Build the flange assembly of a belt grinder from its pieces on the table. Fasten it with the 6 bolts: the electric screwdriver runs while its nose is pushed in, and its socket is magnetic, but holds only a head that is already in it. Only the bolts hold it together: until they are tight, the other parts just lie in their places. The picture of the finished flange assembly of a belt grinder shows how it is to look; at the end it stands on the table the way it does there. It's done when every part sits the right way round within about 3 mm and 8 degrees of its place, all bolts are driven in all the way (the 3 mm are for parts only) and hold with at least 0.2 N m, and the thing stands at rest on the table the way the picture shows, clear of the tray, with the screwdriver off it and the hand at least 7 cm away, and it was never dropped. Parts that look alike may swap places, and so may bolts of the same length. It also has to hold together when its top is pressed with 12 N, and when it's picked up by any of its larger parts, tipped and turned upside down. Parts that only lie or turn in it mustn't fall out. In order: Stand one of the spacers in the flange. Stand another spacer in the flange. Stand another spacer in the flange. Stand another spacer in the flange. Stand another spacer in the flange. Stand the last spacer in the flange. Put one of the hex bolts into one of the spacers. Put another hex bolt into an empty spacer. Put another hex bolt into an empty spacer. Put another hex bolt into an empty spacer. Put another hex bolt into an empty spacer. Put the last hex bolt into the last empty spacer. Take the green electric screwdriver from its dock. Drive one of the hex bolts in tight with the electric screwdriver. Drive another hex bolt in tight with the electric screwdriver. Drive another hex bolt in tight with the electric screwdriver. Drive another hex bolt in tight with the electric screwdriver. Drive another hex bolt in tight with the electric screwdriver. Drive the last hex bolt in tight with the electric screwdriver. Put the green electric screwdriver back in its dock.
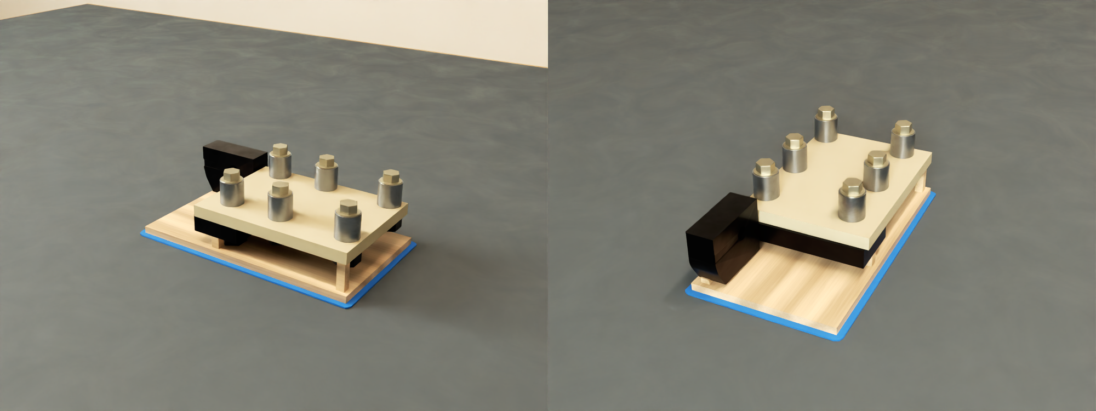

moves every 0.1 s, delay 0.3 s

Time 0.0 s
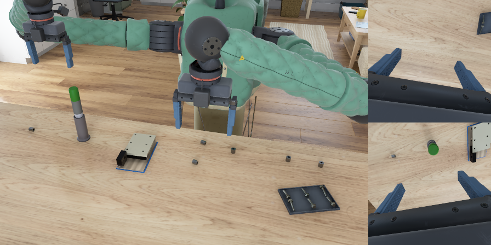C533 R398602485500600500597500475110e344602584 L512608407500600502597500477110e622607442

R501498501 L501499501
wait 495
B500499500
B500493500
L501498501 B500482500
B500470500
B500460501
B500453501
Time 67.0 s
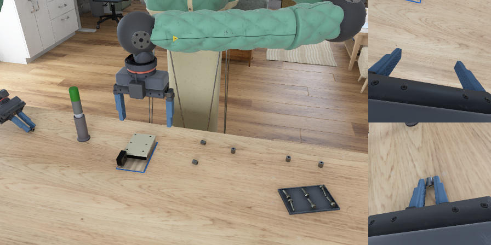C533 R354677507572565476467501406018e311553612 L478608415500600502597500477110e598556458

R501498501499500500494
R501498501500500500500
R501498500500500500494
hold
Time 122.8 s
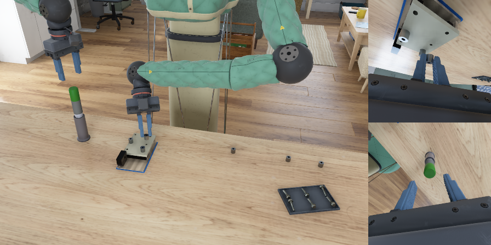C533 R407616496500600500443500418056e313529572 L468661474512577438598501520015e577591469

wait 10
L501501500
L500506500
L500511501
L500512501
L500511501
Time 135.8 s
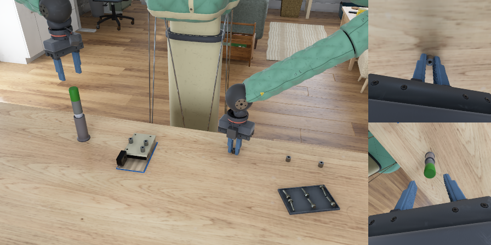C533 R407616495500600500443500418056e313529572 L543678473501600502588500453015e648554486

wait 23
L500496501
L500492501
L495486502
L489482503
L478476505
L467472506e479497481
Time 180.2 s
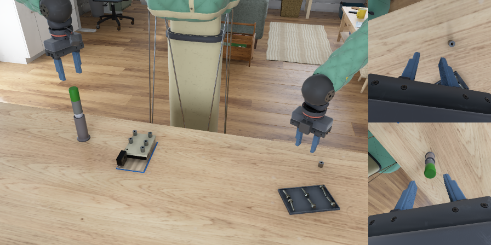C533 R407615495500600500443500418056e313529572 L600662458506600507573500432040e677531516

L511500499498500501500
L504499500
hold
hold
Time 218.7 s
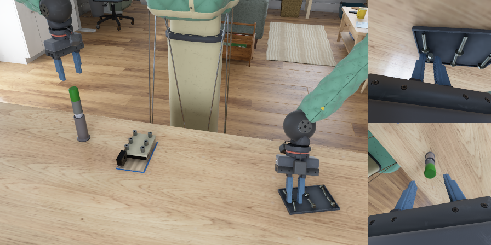C533 R407615496500600500443500418056e313528572 L579674413494586450599501489018e663550500

hold
L499498501500500500493
hold
L500498502500500500493
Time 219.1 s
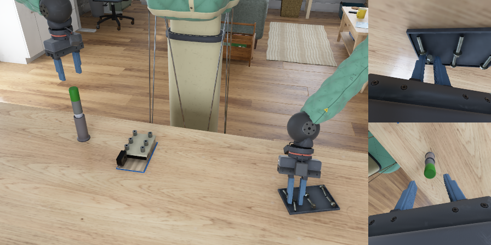C533 R407616495500600500443500418056e313528572 L580676413491586451599501483018e663549501

L500499502500500500495
hold
L499498501500500500495
hold
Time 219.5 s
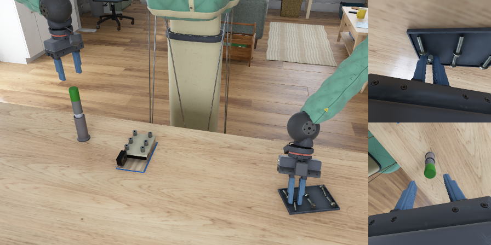C533 R407616495500600500443500418056e313528572 L580676413491587451599501483014e663549501

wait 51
L500497501
L500493501
L497487503501500500500e497493494
L491482506503500500500
L481478510506500499500
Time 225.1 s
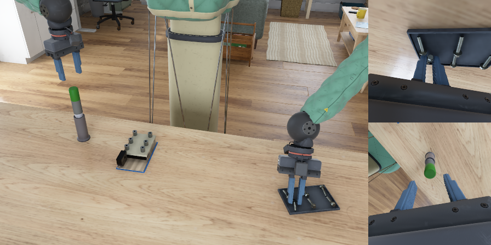C533 R407616495500600500443500418056e313528572 L580675413491587451599501483014e663549501

L471476516510500498500
L462473519513500498500
L459472521515500498500e480489474
L455473523516501497500
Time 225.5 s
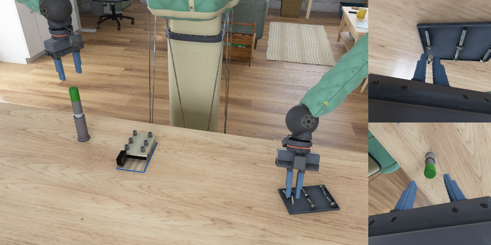C533 R407616495500600500443500418056e313528572 L576669415491589455599501483014e664545500

L451475524517501497500
L451482524517500497500e465498466
L451488524517500497500
L451492524518500497500
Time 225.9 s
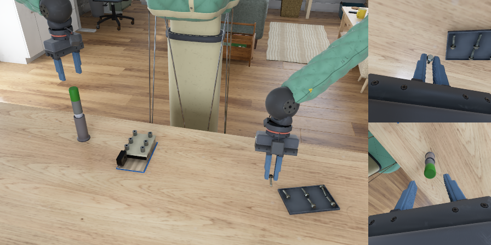C533 R407616495500600500443500418056e313528572 L560659423494596473599502483014e658541492

L452494525518500497500e455507467
L451494525518501498500
L450495523518501498500
L449496524518500497500e448514471
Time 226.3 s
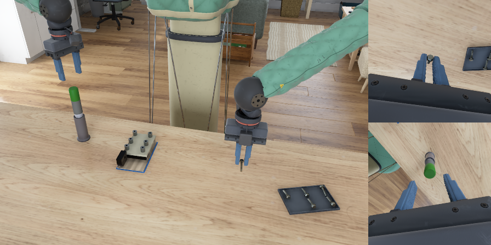C533 R407616495500600500443500418056e313528572 L540654432498600497599502484014e645541479

L450495525517500497500
L449495526517501497500
L451496524518501498500e446518481
L453497524518500498500
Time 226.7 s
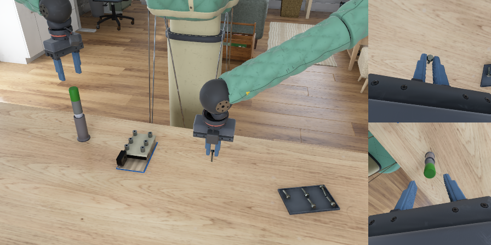C533 R407616495500600500443500418056e313528572 L519653441501598522599503484014e627544468

L453497525517500498500
L453499525517501498500e445524489
L453501522517501498500
L453502521517501497500
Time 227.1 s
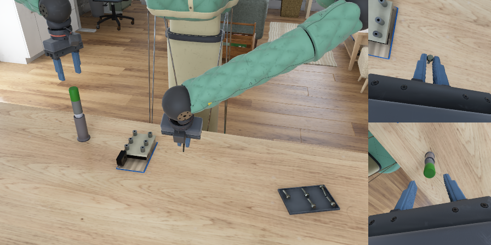C533 R407616495500600500443500418056e313528572 L498651451505589546599503483014e607550460

L454501522516501497500e442527499
L461500521514500498500
L472500517510500499500
L484501511507500500500
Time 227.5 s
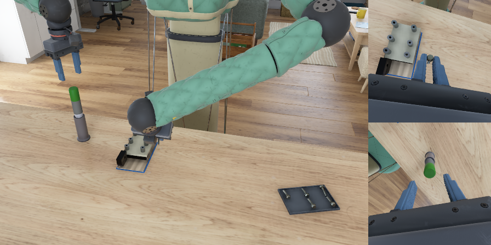C533 R407616496500600500443500418056e313528572 L478652460508574566598504483014e586560456

L492500506
L498500503501500500500
hold
hold
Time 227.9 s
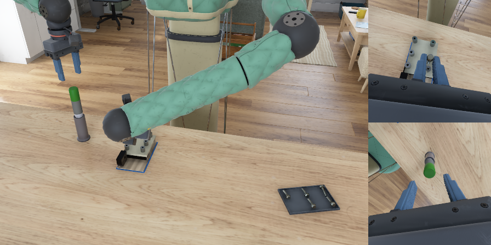C533 R407616496500600500443500418056e313528572 L464653466510563577598504483014e572567457

hold
hold
hold
hold
hold
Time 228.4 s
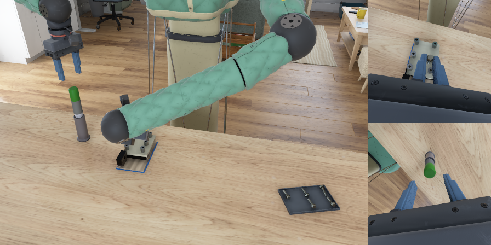C533 R407616496500600500443500418056e313528572 L463654467511562578598505483014e571568457

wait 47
L502501499
L503504498
L504509497e490505502
L506512495
L506511495500500500500
L505509497
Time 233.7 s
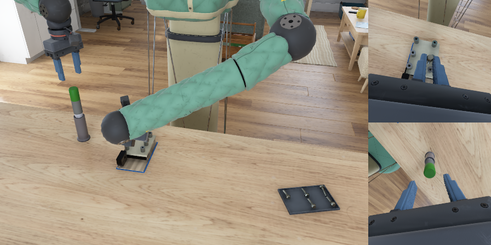C533 R407616496500600500443500418056e313528572 L464655466510562578598505483014e571568457

L503505499
L502503501
L501501501
L500500500
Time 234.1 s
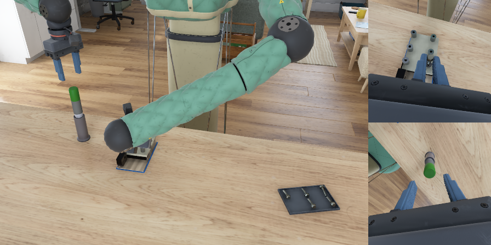C533 R407616495500600500443500418056e313528572 L465659464511562578598505483014e570570458

L501499500
L502499501
hold
L502499502
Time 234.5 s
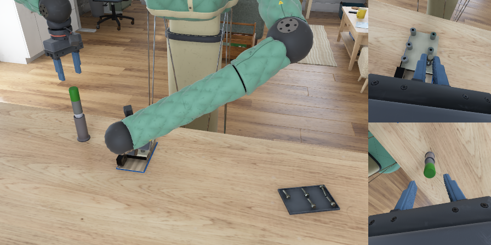C533 R407616496500600500443500418056e313528572 L466661464511562578598505483014e569571458

L501499502
L499499501
L499499499
L501499499
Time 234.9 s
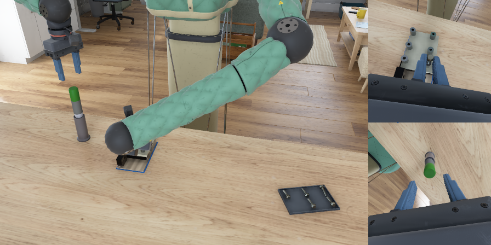C533 R407616495500600500443500418056e313528572 L466661464511562578598505483014e570571458

L503499499
L504499501
L503499502
L502499503
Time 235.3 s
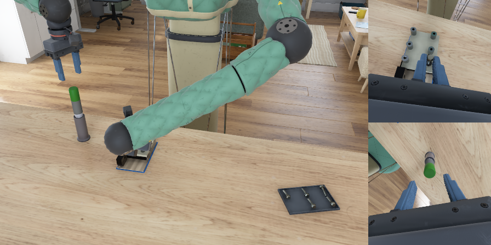C533 R407616496500600500443500418056e313528572 L465661464511562578598504483014e569571458

hold
L500499501
hold
L500499500
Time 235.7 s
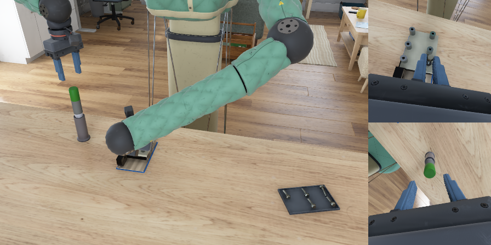C533 R407616496500600500443500418056e313528572 L466661464511562578598505483014e570571458

hold
hold
hold
L501499501
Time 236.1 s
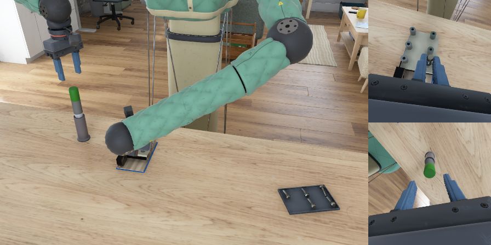C533 R407616496500600500443500418056e313528572 L466661464511562578598505483014e570571458

L501501501
L501502500
L501503500
L501504500
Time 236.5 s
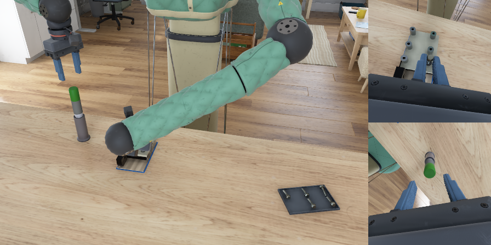C533 R407616496500600500443500418056e313528572 L466661464511562578598505483014e569571458

L501506500
L501505500
L501504501
L501502501e489502500
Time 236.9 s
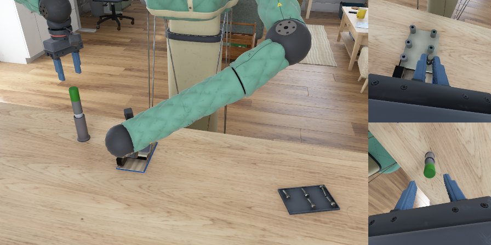C533 R407616496500600500443500418056e313528572 L466663464511562578598505483014e569572459

hold
L501499500
hold
hold
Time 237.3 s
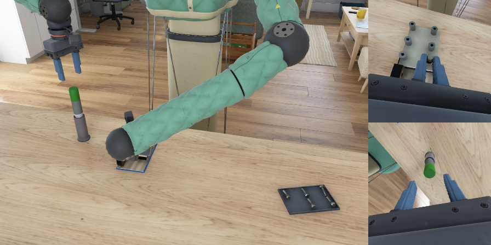C533 R407616495500600500443500418056e313528572 L466666464511562578598505483014e568573459

hold
hold
hold
hold
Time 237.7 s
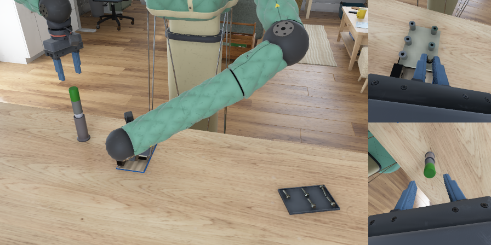C533 R407616496500600500443500418056e313528572 L466666463511562578598505483014e568573459

hold
hold
hold
hold
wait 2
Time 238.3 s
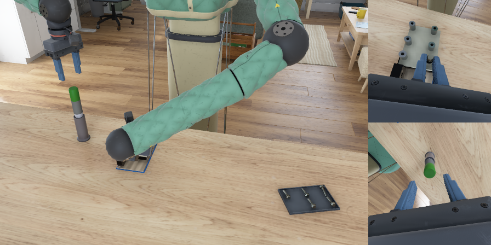C533 R407616496500600500443500418056e313528572 L466666463511562578598505483014e568573459

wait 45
L501499501500500500514
L501499501500500500508
hold
hold
L501497500
L501494499
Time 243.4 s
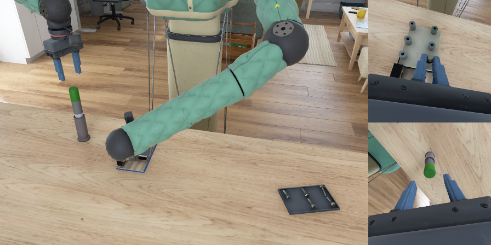C533 R407616496500600500443500418056e313528572 L466666463511562578598504483017e568573459

L504489497
L510485493498500501500
L519484490495499501500
L532485488491498501500
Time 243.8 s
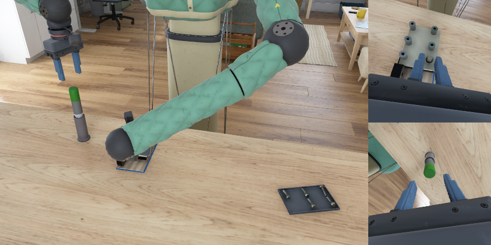C533 R407616495500600500443500418056e313528572 L466665463511562578598504483022e568573459

L543489488488497502500e543478497
L549492489486497502500
L552495490485497502500
L552495489484497502500
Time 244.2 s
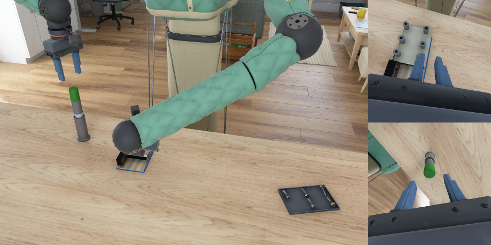C533 R407616495500600500443500418056e313528572 L473659459509567574599504484022e578567458

L554496488484497502500e551479510
L553497488484497501500
L553498488485497501500
L555498488485497501500e547484519
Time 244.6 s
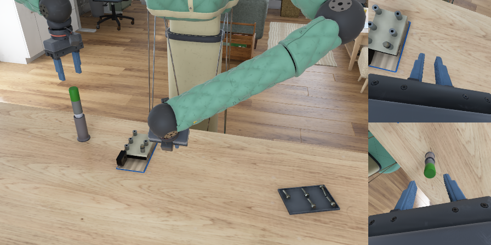C533 R407616496500600500443500418056e313528572 L494657455504582558599504488022e601557460

L556498487484497501500
L556499485484497501500
L558500485484497501500e545487526
L555499486484497501500
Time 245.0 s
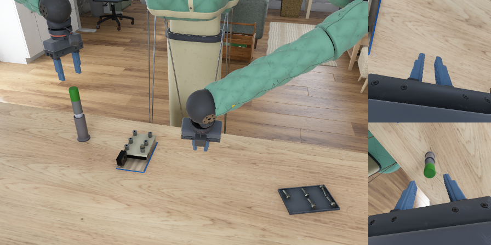C533 R407616496500600500443500418056e313528572 L516656450500592538600503491022e624548467

L555499487484497500500
L554501489484497500500e537491530
L555502489484497500500
L553502488484497500500
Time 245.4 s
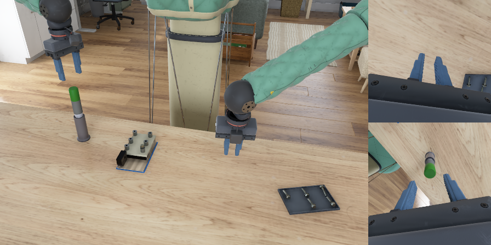C533 R407616496500600500443500418056e313528572 L540656443498599516600503495022e644542479

L553503488484497500500
L555504489484497500500e527495532
L556507489484498499500
L553510488484498499500
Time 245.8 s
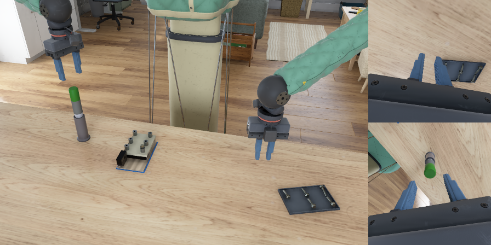C533 R407616496500600500443500418056e313528572 L562657439498600493600502499022e661538494

L550514488484497499500
L546515488485497500500
L541514489487498499500e507502512
L534511492489498499500
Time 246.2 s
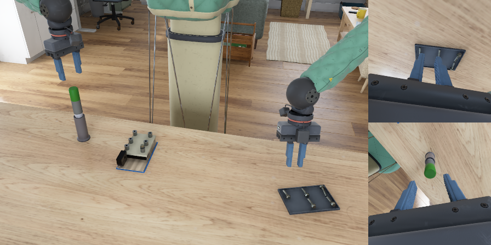C533 R407616495500600500443500418056e313528572 L585660434499596471600501502022e672536509

L523506495492499499500
L513503499
L505499500498500500500
hold
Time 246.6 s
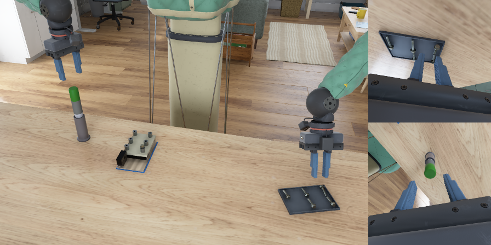C533 R407615495500600500443500418056e313528572 L602666429501589454600501505022e677537517

hold
hold
hold
hold
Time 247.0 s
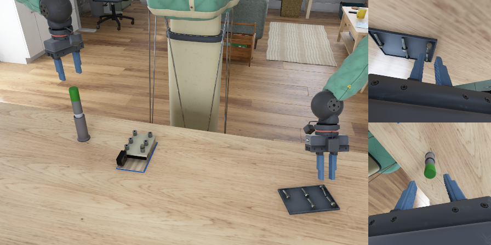C533 R407616495500600500443500418056e313528572 L606667429502587450600501505022e678537519

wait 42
L499498501500500500496
L499502499
L497508497
L496512496
L496514496
L497512497499497500500
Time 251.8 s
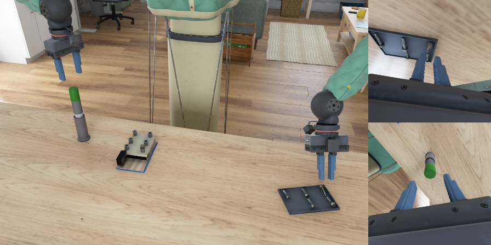C533 R407616495500600500443500418056e313528572 L606667429502587450600501505018e678537518

L496508500499494500500
L495503501500490500500
L494500501500487500500
L495499501500488499500e489507486
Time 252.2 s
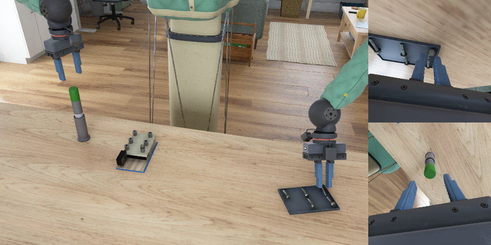C533 R407616495500600500443500418056e313528572 L605673427502587450600501506018e675541515

L497499501500491499500
L498500500500494500500
L499501501
L499500501
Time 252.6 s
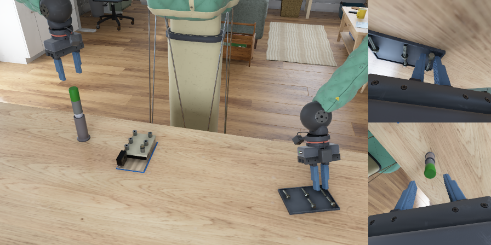C533 R407616495500600500443500418056e313528572 L603675427510587451598501522018e672544512

hold
L500498501500500500493
hold
L499498501500500500493
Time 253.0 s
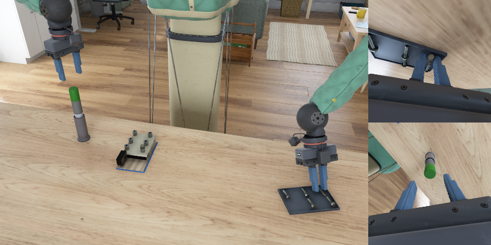C533 R407616495500600500443500418056e313528572 L602676427513587452596501527018e671545510

hold
hold
L500498501
L500498501500500500495
hold
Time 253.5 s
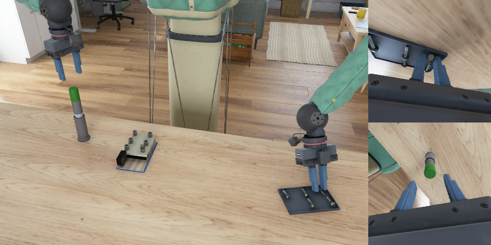C533 R407616495500600500443500418056e313528572 L602676426513587452596501527013e671545510

L500498501499500500495
hold
hold
L499498501
hold
